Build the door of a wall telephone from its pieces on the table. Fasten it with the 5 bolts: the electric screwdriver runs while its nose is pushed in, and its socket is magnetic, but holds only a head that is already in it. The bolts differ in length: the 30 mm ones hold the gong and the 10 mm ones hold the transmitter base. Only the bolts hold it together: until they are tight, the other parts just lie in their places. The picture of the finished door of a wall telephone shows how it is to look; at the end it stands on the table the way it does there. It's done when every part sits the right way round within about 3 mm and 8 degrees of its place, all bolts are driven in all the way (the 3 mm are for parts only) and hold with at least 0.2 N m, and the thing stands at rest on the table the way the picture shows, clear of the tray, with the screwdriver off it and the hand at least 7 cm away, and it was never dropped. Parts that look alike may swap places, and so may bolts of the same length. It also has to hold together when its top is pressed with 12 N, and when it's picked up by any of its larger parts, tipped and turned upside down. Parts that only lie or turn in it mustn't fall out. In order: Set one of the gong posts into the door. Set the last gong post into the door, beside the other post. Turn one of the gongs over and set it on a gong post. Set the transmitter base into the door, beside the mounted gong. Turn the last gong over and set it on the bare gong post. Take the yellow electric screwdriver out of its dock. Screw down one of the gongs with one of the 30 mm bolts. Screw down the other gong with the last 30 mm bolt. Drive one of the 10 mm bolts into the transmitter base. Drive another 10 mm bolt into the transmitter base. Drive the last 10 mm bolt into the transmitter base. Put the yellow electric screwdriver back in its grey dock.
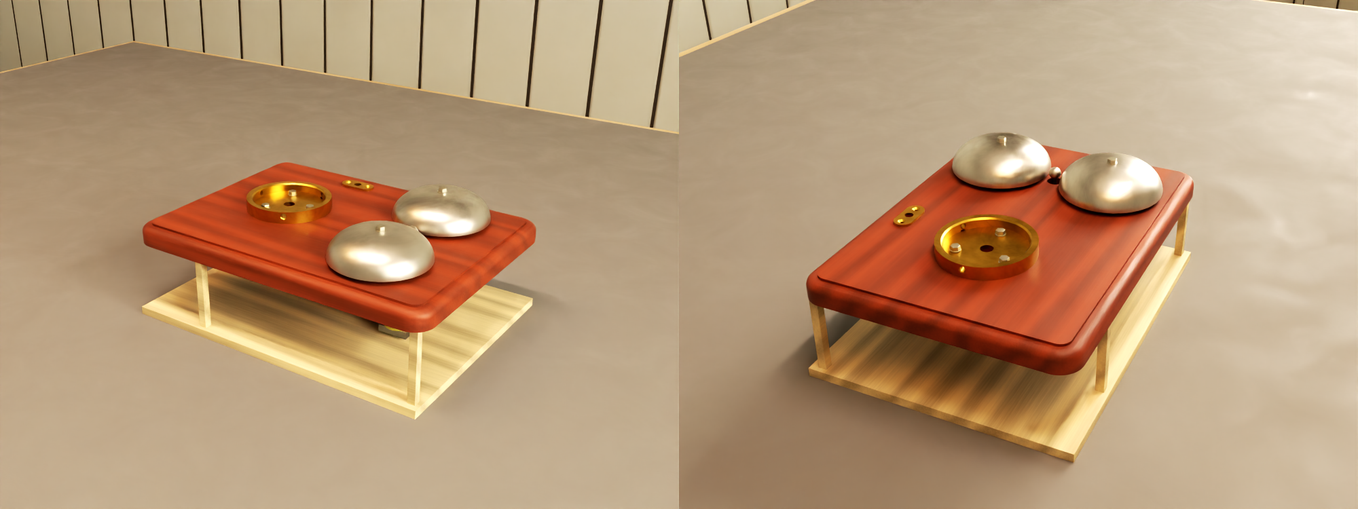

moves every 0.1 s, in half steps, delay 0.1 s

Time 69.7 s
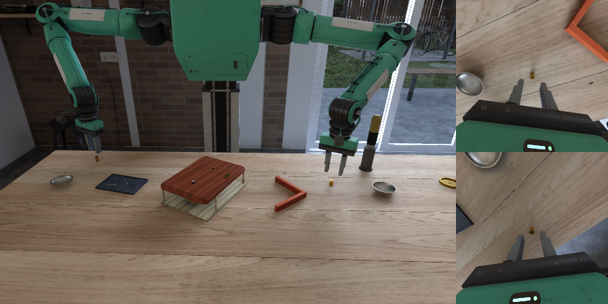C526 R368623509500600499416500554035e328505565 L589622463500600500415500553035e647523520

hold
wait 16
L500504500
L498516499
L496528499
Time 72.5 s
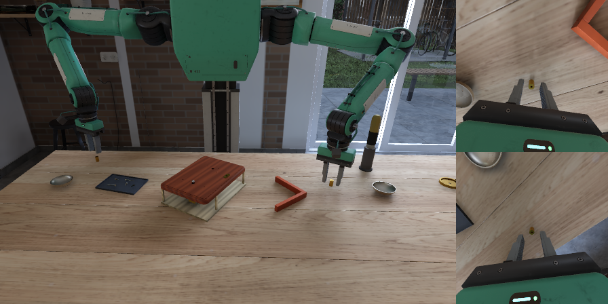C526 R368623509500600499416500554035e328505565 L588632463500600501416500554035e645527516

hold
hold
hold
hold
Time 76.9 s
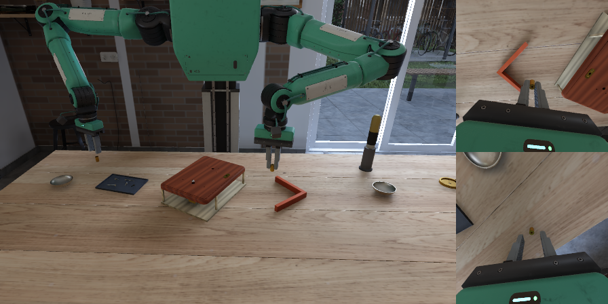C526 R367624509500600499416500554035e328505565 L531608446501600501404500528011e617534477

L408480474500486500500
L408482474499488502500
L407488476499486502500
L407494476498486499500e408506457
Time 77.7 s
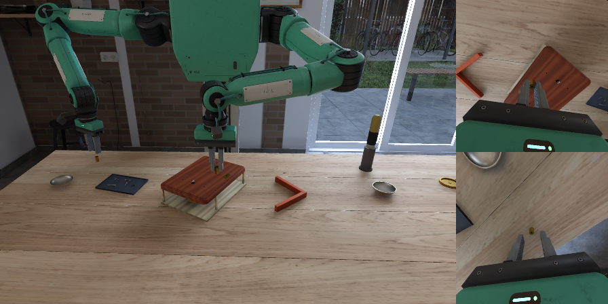C526 R367624509500600499416500554035e328505565 L489603434501600501400501508011e579537457

L475536492
L492538498500498500500
L502526501e491508501
hold
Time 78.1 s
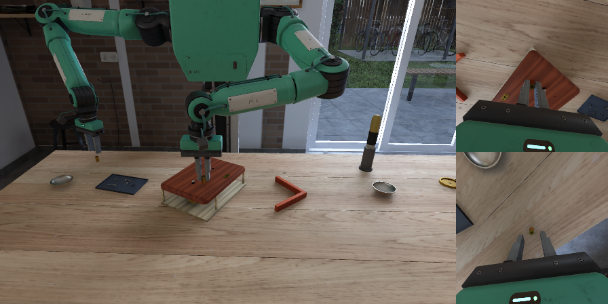C526 R367623509500600499416500554035e328505565 L482611432501600501400501504011e571542456

hold
L501498502
hold
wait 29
L503502505
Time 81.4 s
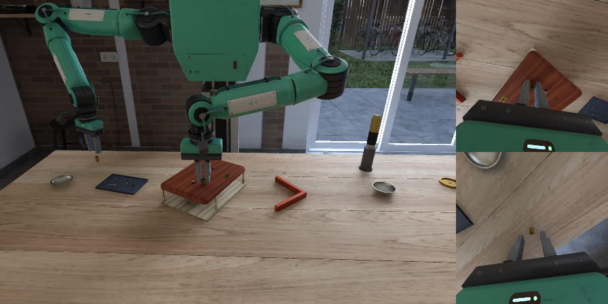C526 R367623509500600499416500554035e328505565 L482612432501600501400501504011e570542456

L502506507
L500506506
hold
L501502502
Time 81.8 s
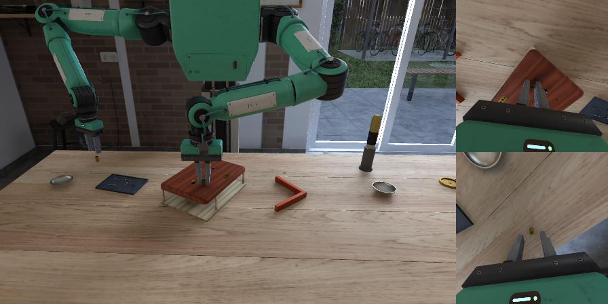C526 R367623509500600499416500554035e328505565 L482613433501600501400501504011e570542457

L502504501
hold
L501498502
hold
hold
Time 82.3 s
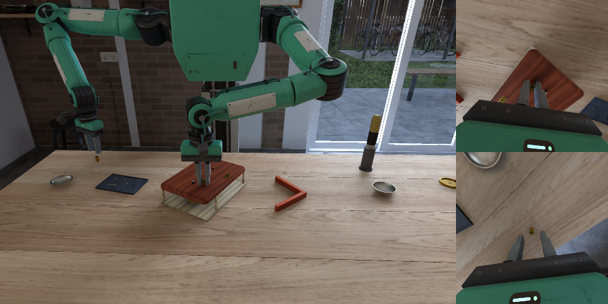C526 R367623509500600499416500554035e328505565 L482614433501600501400501504011e570543457

L502498501
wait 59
R503504503 L501498502500500500515
R503516503 L501498502500500500514
R505524504
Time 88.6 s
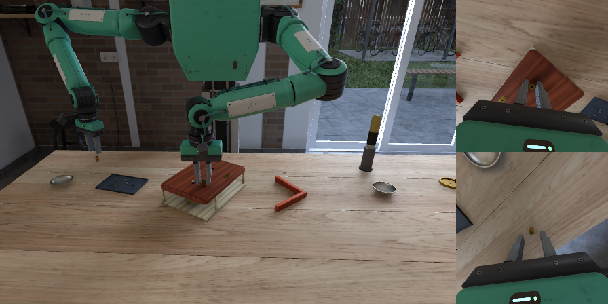C526 R368624510500600499416500554035e328505565 L482614433501600501400501504026e570543457

R505526504
R503524503
R503522503
R503516503
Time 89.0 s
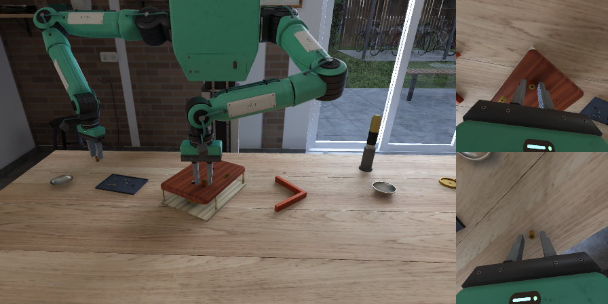C526 R368630510500600499416500554035e327509562 L482614433501600501400501504025e570543457

R502506501
R502500501
hold
R501498502500500500465
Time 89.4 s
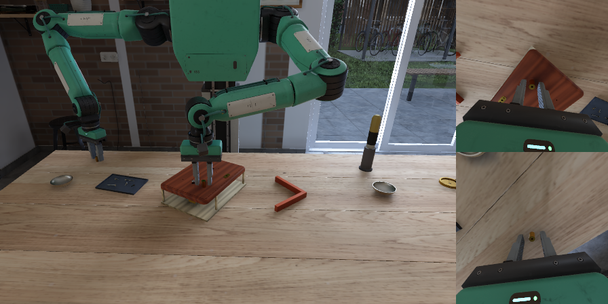C526 R368632510500600499416500554035e327510560 L482614433501600501400501504025e570543457

hold
hold
R502498501
hold
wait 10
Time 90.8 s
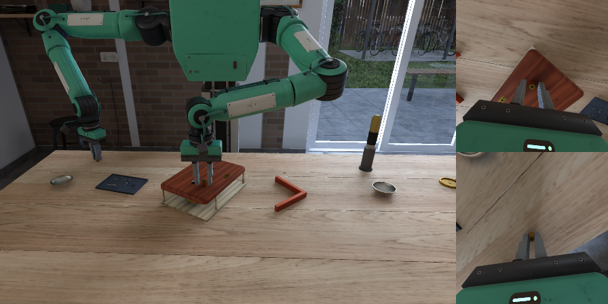C526 R368632510500600499416500554012e327510560 L482614433501600501400501504025e570543457

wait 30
R502490501 L502490501
R502474501 L502468501
R506456494 L514454502500496500504
R517440478500496500500 L546454508500486500500
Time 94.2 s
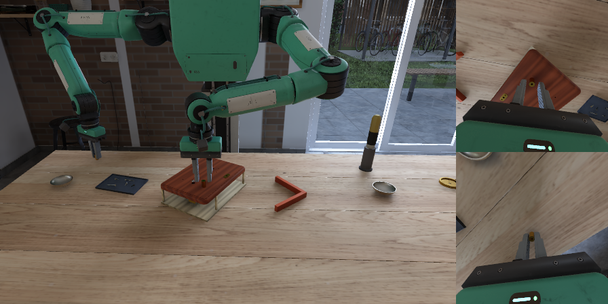C526 R368627509500600499416500554012e327508562 L483608432501600501400501503028e572540456

R533440460500494500500 L574466512499478502506
R544460444500492500500 L594482514499472502500e585488524
R550478434500488500500 L600496514500468500505
R553482428500488500500 L602498516501468498500
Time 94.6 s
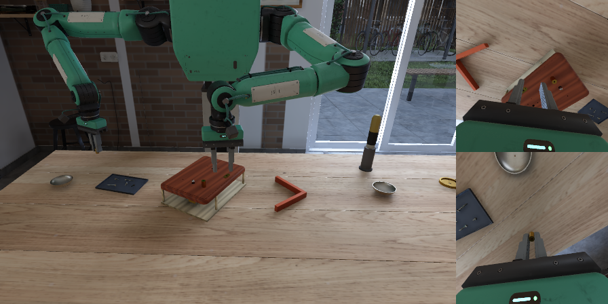C526 R376618499500600499413500549012e327509560 L499604435500600500401500486040e585538459

R557482430500488500500 L603500519500468500506
R562482433499488502500 L605506519500468500500
R569484439499488502500 L607510520500470500505e584492555
R573484445498488499500 L607510518500470500500
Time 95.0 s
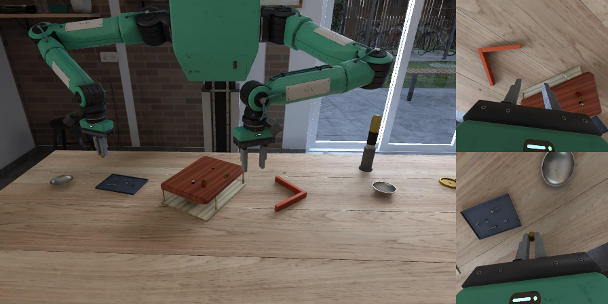C526 R390615482500600500408500540012e329525542 L524605439500600500409500460050e610537473

R578482451498488499500e523544419 L606510516500468500505
R580482457500490500500 L606512516502468499500
R583482461500490500500 L604512515501468498505
R583484467500488500500 L602512516500468500500e559480566
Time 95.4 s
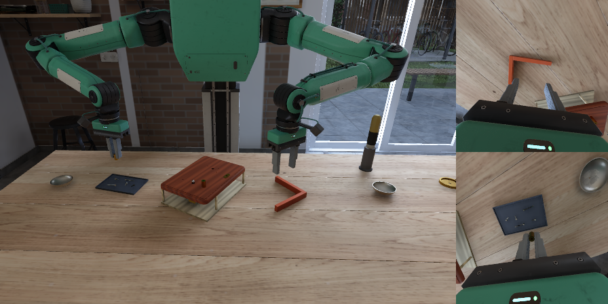C526 R405611473500600499406500533012e333532529 L545607441500600501419501441061e623536483

R585484469500488500500 L603510519500468500505
R585484469498490499500 L604506517500468500500
R585484467498488499500 L604506517500470500506
R584484465500488500500 L602508516500470500500
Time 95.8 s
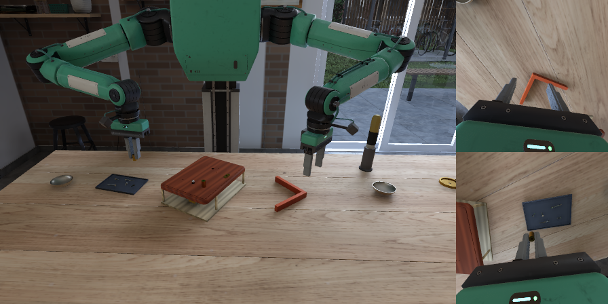C526 R426608464500600499403500523012e345542507 L570610445500600501438500421071e639530503

R584484465500490500500 L600508516500468500505
R584484465500490500500 L600508516501468498500
R584486465500488500500 L602508514501468498505
R580488464498488499500 L604510517500468500500
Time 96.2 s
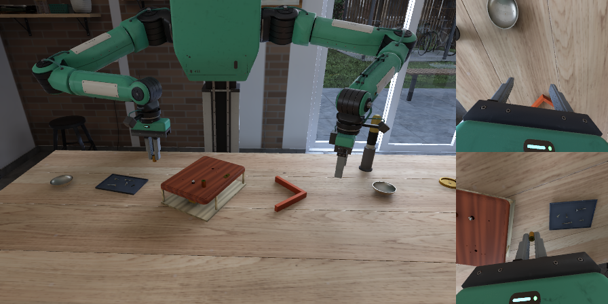C526 R443605456500600500401500516012e355546494 L590612447500600501457501410082e644527514

R577490461498488499500 L604508517498468499505
R574494458499488498500 L599508518498468499500
R567502460501490498500 L597510517500468500506
R549520471500494500500 L595516518500468500500
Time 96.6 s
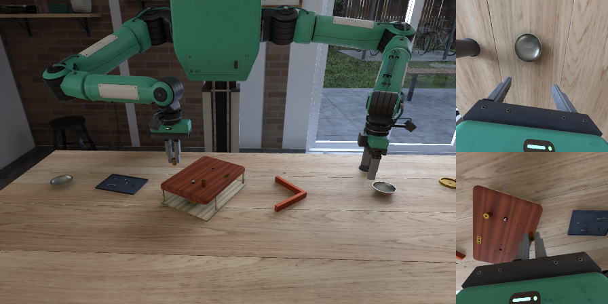C526 R460604447501600500400501507012e371548481 L613614451500600500480500402092e649522527

R528534483498496499500 L581522516501474498500
R510538495 L546532512501486498500
R500532500 L515532505
R496516501 L501518502
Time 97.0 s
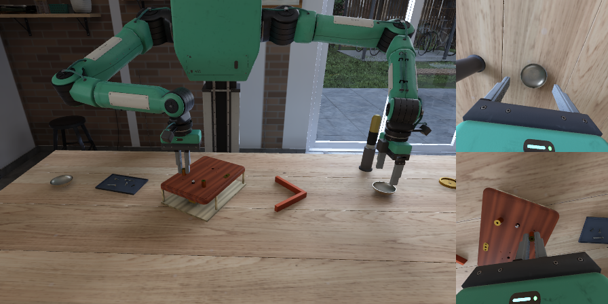C526 R466611443500600499400500505012e379551477 L627621453500600501496501400092e650520532

hold
hold
hold
hold
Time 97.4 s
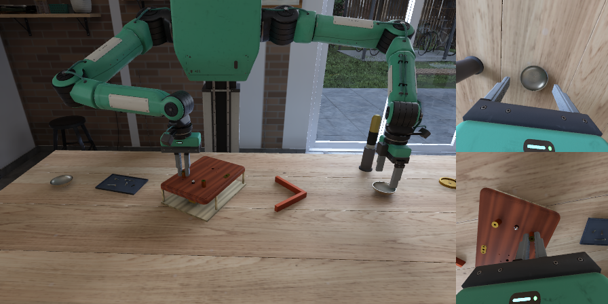C526 R466612443501600499400501505012e379552477 L628622453500600501496501400092e650521531

hold
hold
hold
hold
hold
hold
hold
hold
hold
L499498502
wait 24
R497502503
R493506502
R491508501
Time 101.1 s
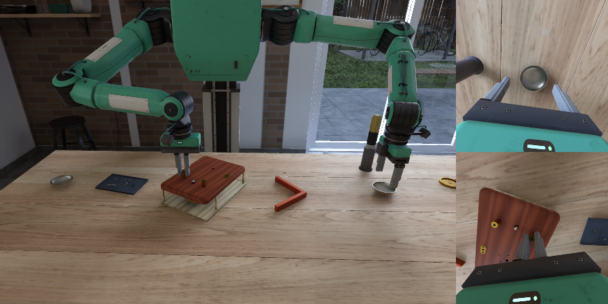C526 R465613443501600499400501505012e379552478 L628622453500600501496501400092e650521531

R493506502
R497504503
R499502502
R499502502
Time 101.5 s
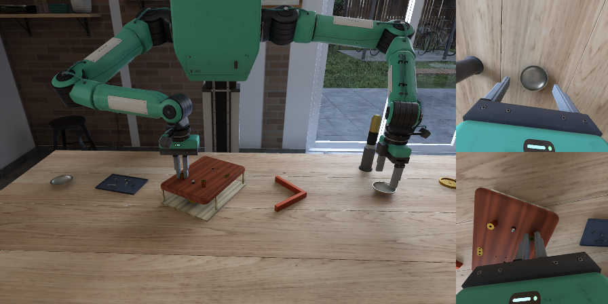C526 R464614443500600499400501505012e378553478 L628622453500600501496501400092e650521531

R499504502
R499498502
hold
hold
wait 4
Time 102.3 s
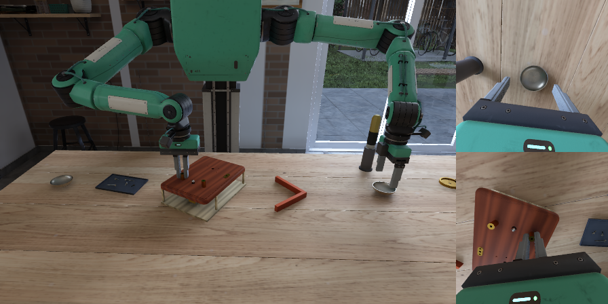C526 R465614443501600499400501505012e378553478 L628622453500600501496501400092e650521531

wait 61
R498498501500500500515 L498502501
R498498501500500500514 L499516498
L499526496
R499500502 L499528498
L498526499
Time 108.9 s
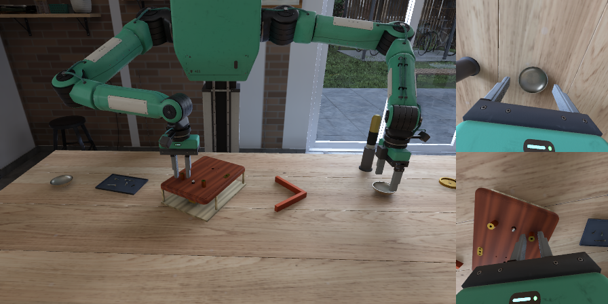C526 R464614443501600499400501505026e378553478 L628626452500600501496501400092e649523529

L499524502
L499518502
L498508501
hold
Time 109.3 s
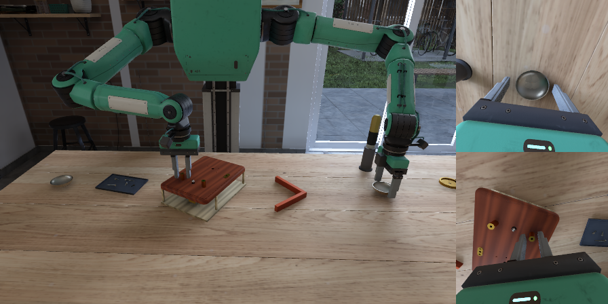C526 R465614443501600499400501505026e378553478 L628632452500600501496501400092e649525527

L498498501500500500460
L498498501500500500460
L499496502500500500460
L499496502500500500490
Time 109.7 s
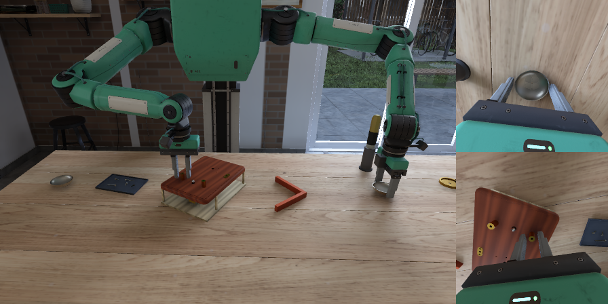C526 R465614443501600499400501505026e378553478 L628632452500600501496501400069e648525527

L499496502500500500490
L498496501500500500490
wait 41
R498496501 L499494502
R498480501 L498474501
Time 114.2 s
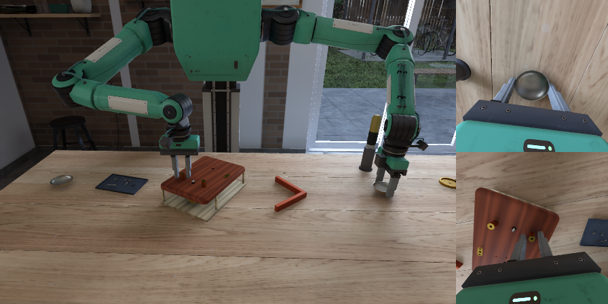C526 R465614443501600499400501505026e378553478 L628632452500600501496501400069e648525527

R498464501500500500504 L491450501
R499450502501500498500 L468430503500500508500
R501444502500500492500 L443420501499500516500
R503452505499500483500 L417430498501500523500
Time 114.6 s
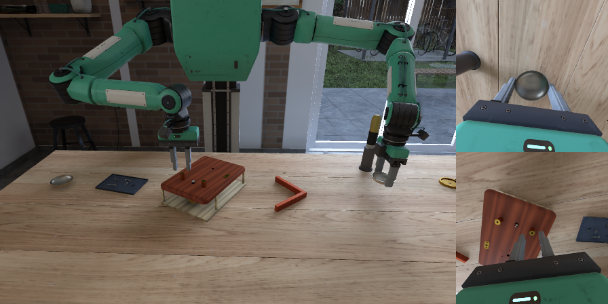C526 R465606443502600500400502505030e377550477 L623620452496600501496501400069e650522530

R503462503497500474507 L401444495501500530500
R506468502499500468500 L394452493501500532500
R506468502499500468506 L395454495501500532500
R505468504499500468500 L397454496503500532500
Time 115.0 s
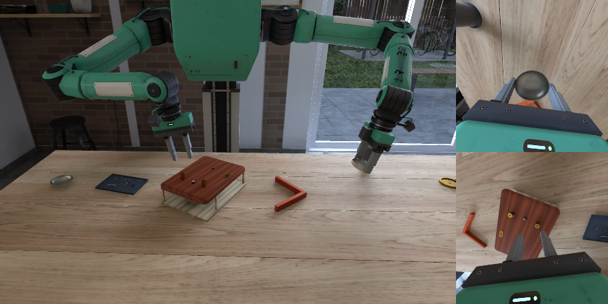C526 R466597443522598498402522504043e370548481 L602609451475597502496501400069e650521530

R505464504499500468505 L396456498503500532500
R505464504499500468500 L397456496501500532500e494506477
R503466503499500468505 L399454494500500534500
R503466503499500468500 L401452495500500534500
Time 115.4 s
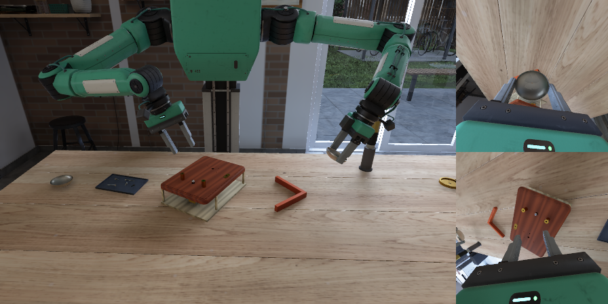C526 R468589444547588497412547504053e361550490 L577598449450586503496501400069e649522526

R505464504499500468505 L399454496501500532500
R505464504499500468500 L397452496501500532500
R505464504499500468505 L395452495501500532500
R506464502499500468500 L397452494501500532500e484520462
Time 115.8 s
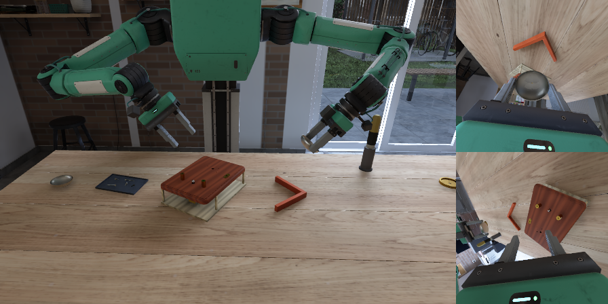C526 R469582444564577497423564504063e357551496 L557589448433574504495501400069e647525521

R504464501499500468505 L397450494501500532500
R504462501499500468500 L397450496499498531500
R504462501499500468505 L398452500501498532500
R503462503499500468500 L398450498501500532500
